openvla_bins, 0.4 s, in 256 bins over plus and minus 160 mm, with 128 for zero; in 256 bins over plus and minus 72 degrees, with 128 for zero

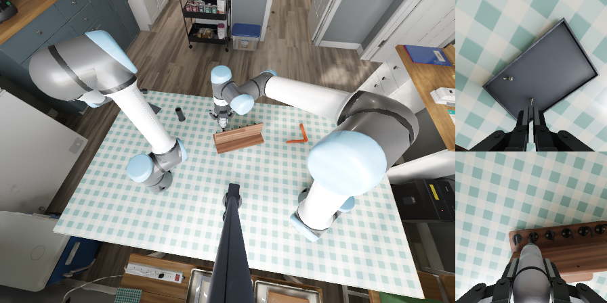R -25 -172 818, 0 40 92, 99 -13 6, 35. L -598 -307 1024, -5 44 90, 42 82 -38, 5. Camera 842, 0 -42 -91

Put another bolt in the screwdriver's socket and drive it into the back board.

128 128 128 128 128 128 79 128 128 128 128 128 128 22
